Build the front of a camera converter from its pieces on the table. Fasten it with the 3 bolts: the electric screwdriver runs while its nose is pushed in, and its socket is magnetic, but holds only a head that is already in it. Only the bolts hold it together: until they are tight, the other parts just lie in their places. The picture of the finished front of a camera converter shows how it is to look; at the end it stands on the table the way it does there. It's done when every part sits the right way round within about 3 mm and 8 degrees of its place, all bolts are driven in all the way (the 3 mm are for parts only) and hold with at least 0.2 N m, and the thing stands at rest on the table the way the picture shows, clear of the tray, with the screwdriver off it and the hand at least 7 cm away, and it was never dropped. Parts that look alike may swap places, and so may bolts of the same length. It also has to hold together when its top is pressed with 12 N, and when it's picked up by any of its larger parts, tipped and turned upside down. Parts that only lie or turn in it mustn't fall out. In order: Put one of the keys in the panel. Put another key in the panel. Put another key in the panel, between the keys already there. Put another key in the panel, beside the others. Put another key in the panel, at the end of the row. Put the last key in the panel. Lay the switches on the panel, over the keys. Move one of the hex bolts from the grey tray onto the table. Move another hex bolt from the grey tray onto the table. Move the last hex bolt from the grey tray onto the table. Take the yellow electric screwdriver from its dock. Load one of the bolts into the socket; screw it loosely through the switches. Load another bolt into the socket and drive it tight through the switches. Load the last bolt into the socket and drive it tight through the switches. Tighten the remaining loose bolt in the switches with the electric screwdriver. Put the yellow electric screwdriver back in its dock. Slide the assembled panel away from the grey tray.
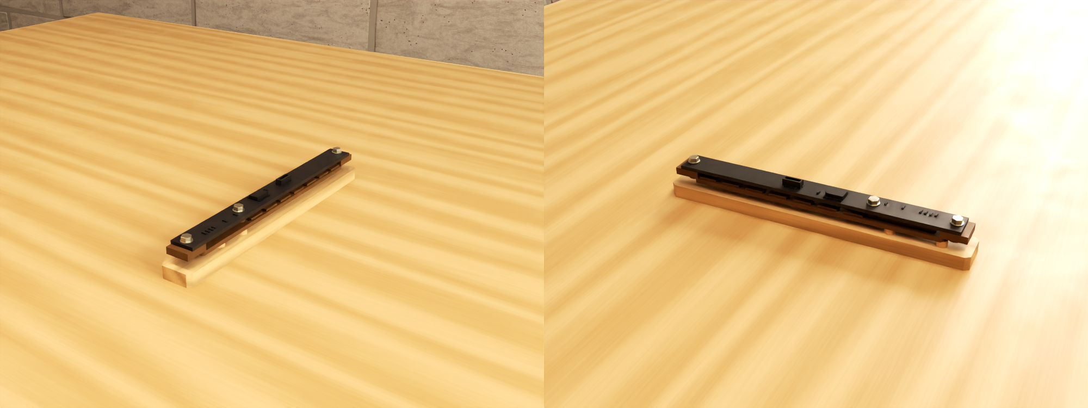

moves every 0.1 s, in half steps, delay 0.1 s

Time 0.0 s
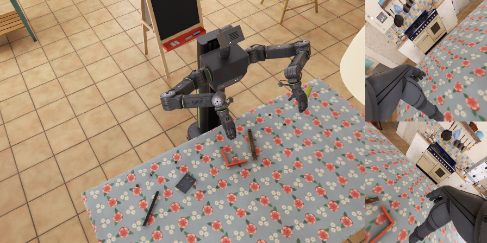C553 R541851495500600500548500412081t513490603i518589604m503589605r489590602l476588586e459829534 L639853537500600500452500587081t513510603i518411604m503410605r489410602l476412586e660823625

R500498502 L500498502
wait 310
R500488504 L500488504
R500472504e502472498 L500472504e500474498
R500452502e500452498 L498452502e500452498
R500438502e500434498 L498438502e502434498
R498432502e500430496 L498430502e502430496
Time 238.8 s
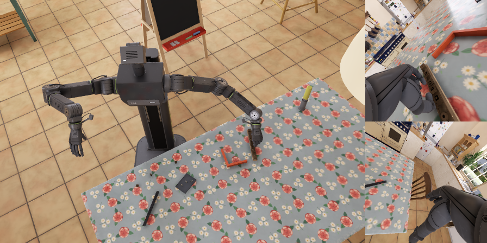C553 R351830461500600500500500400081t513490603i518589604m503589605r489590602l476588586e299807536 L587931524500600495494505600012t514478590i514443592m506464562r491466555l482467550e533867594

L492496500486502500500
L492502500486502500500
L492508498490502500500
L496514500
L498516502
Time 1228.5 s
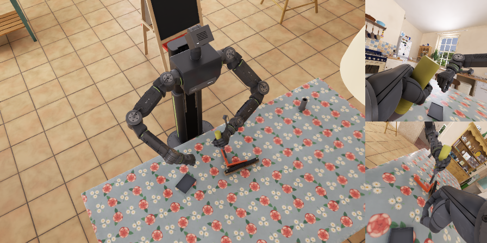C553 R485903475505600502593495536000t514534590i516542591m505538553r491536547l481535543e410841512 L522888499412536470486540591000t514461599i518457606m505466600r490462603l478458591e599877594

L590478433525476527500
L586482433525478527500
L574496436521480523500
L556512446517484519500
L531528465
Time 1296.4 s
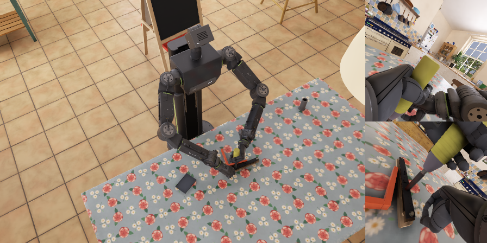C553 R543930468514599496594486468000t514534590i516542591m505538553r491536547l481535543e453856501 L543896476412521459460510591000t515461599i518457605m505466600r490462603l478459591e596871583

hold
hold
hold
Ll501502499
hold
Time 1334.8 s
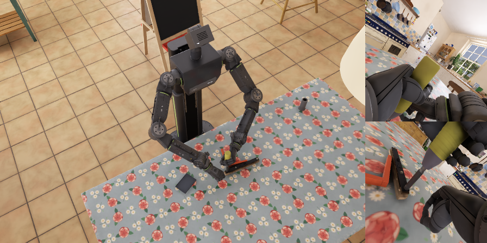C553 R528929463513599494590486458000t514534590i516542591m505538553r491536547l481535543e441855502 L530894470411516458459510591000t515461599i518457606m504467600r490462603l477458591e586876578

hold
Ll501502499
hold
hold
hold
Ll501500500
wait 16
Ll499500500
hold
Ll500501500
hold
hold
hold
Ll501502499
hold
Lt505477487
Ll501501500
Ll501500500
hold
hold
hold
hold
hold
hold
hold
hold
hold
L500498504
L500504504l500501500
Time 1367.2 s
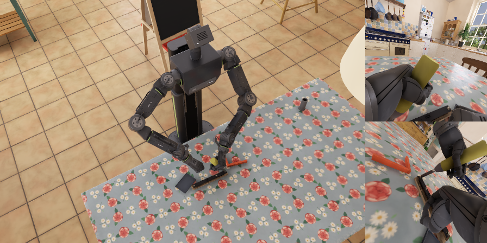C553 R498927477513599494590486458000t514534590i516542591m505538553r491536547l481535543e411850513 L515901465428559465464511593000t515460599i518457606m504467600r490462603l478456591e575872568

R493470484500514502500t501501498i500500498m500499502r500500501l500500501e496484498 L506444514498496500500
R491478476502524502500t501494500i499509500m500498506r500499503l501498504 L525436531498492500500l500501500
R485490465502534504500t500489501i498514501m500499506r500497506 L556448552496488502500
R481496457504540504500t500489502i498513501m500499507r500498507l501498506 L580468571496486504500
R478502451502542504500m500500505 L595482581496484504500
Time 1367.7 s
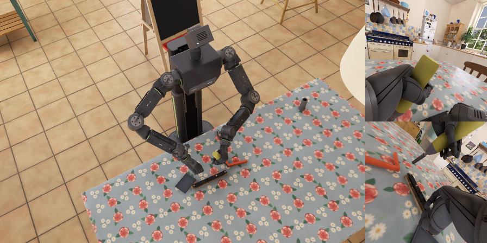C553 R495923471510599494582488444005t514527591i515552592m505536558r492534551l482533546e410848513 L521891470429558460459512590000t515460599i518457606m504467600r490462603l477456591e581873571

R478502449502544504500t500497500 L597486585496484504500
R476504449502542504500t500499499r500500501 L597488585494484504500
R476504451502542504500 L595490585494484504500e559516600
R476504453502540504500 L595490585494484504500l501502500
R477504455502538504500 L595490583496484504500
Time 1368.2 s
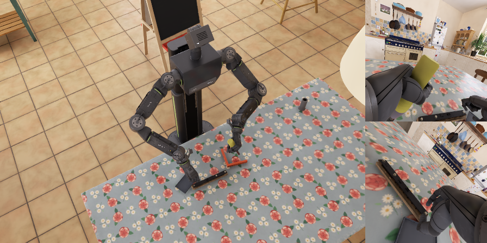C553 R489924459506600495560492421012t514522591i514557592m505536562r491534555l482533550e412851513 L542888487433554448447514583000t515460599i518457606m504467600r490462603l477456591e595880592

R481504461502532504500 L595490581496484504500
R485502469502526504500 L597490579496482504500l501502499e541488601
R491500480500518502500 L599488579494482504500
R494498490500512502500 L599488579494482504500
R498498496 L599488579494484504500
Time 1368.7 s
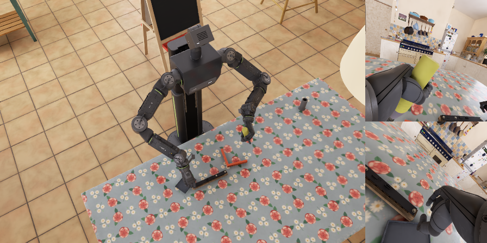C553 R486925452503600496542495410012t514522590i514557592m505536562r491534555l482533550e415853512 L564885504439549437435515575000t515460599i518457606m504467600r490462603l478457591e605879615

L601490579496484504500e529460601
L599492579496484504500
L595490581496482504500
L593490583496482504500e509450596
L593490583496482504500
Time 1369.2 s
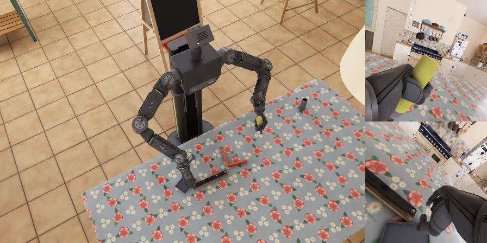C553 R486925451502600496541495409012t514522590i514557592m505536562r491534555l482533550e415853511 L587883521446544428426516565000t515460599i518457606m504467600r490462603l478457591e610872638

L593490581494482504500
L593490579494482504500
L595490579496482502500
L597490579496482502500
L595488579496482504500
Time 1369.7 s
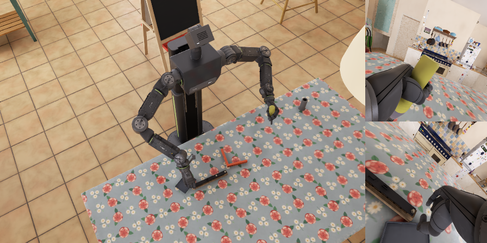C553 R486925451502600496541495409012t514522590i514557592m505536562r491534555l482533550e415853511 L609881538455540420417516554000t515460599i518457606m504467600r490462603l478457591e609861658

L595488579494482504500
L595488581494482504500
L597490581496482504500
L597490581496482504500
L597492581496480504500
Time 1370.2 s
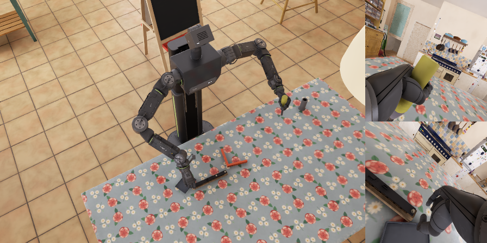C553 R486925451502600496541495409012t514522590i514557592m505536562r491534555l482533550e416853511 L630879554465535413410514542000t515460599i518457606m504467600r490462603l478457591e603856671

L597492583494480504500
L597492583496480504500
L595490583496482504500e487488518
L595492583496482504500
L595492583496482504500
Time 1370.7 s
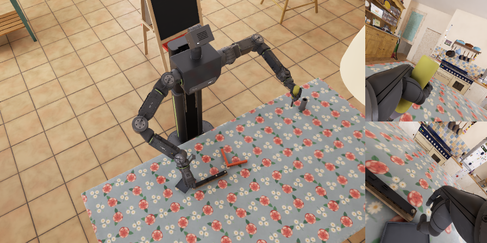C553 R486925451502600496541495409012t514522590i514557592m505536562r491534555l482533550e416853511 L652877572476530408405513529000t515460599i518457606m504467600r490462603l478457591e599851678

L595490583494480504500
L593488581496480504500
L592486577496480504500
L588486571496482504500
L580486565496484502500
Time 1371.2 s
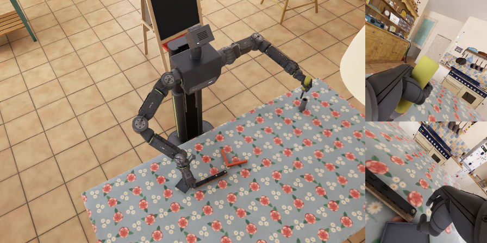C553 R486925451502600496541495409012t514522590i514557592m505536562r491534555l482533550e416853511 L674875589488526404402510515000t515460599i518457606m504467600r490462603l478457591e599850678

L562488548498488502500
L541492533498492500500
L523494521500494500500
L513496516
L510496514500496500500
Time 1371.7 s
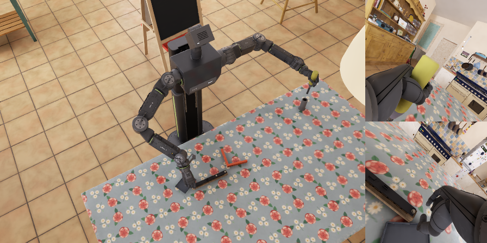C553 R486925451502600496541495409012t514522590i514557592m505536562r491534555l482533550e416853511 L686874597495523403401509508000t515460599i518457606m504467600r490462603l478457591e602848676

L510496512500496500500
L510496510
L508494510
L504494508500498500500
hold
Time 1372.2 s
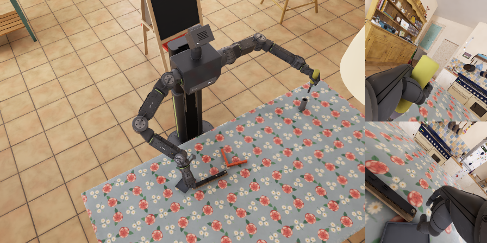C553 R486925451502600495541495409012t514522590i514557592m505536562r491534555l482533550e416853511 L689873600496523403401509506000t515460599i518457606m504467600r490462603l478457591e603848675

hold
L498496500502500500500
hold
hold
hold
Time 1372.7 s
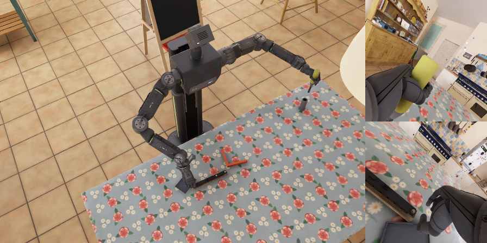C553 R486925451502600496541495409012t514522590i514557592m505536562r491534555l482533550e416853511 L689873600497523403401509505000t515460599i518457606m504467600r490462603l478457591e603848675

hold
hold
hold
hold
hold
Li497523487
hold
hold
Li497523488
hold
hold
Li497524487
hold
hold
hold
hold
hold
hold
hold
hold
hold
hold
Ll500501500
hold
hold
Ll501502499
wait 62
L494496498
L486498486500500500500
L479500469
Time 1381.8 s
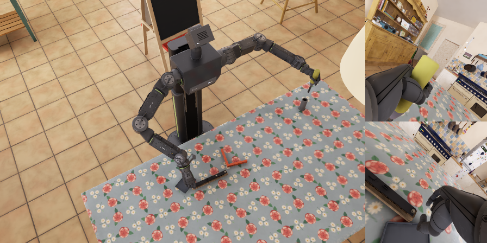C553 R486925451502600495541495409012t514522590i514557592m505536562r491534555l482533550e416853511 L689873600497523403401509505000t515460599i518457606m504467600r490462603l477458591e603848675

L470502453498500498500
L466504447496500498500
L469508457
L479514473
L488522490
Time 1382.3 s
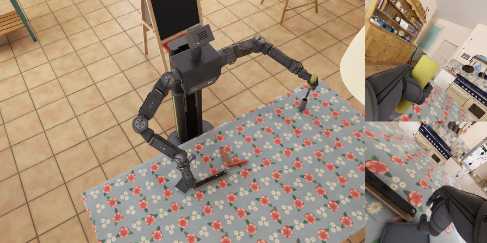C553 R486925451502600496541495409012t514522590i514557592m505536562r491534555l482533550e416853511 L683875590497521402401510505000t515460599i518457606m504467600r490462603l477458591e602852675

L492526498
L496526500
L498526500
L498530502
L498532504
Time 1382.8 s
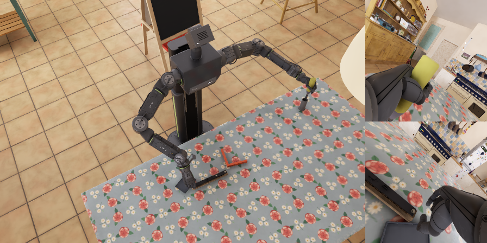C553 R486925451502600495541495409012t514522590i514557592m505536562r491534555l482533550e416853511 L682881589497521402401510505000t515460599i518457606m504467600r490462603l477458591e601857673

L496540504
L496546502
L496550500
L494548498
L496540500
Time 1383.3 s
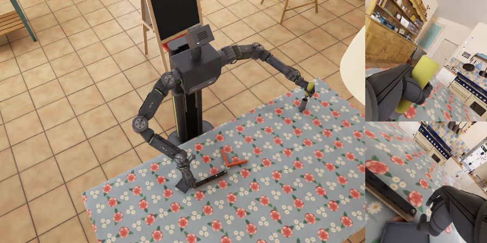C553 R486925451502600495541495409012t514522590i514557592m505536562r491534555l482533550e416853511 L682892589497520402401510505000t515460599i518457606m504467600r490462603l477458591e600863670

L496530502
L496522502
L496518500
L496512500
hold
